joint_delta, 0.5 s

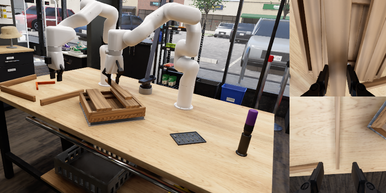R joints 61 12 -61 122 13 54 -3, 537 -311 159, 0 0 -100, 8 100 0, 58. L joints 27 3 18 123 2 54 -75, 382 -6 173, -3 -2 -100, 87 -50 -2, 37. Camera 1324 738 522, -82 -46 -34, -51 85 9

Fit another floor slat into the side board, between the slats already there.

R499500500500501500499500 L514555507501449447504463
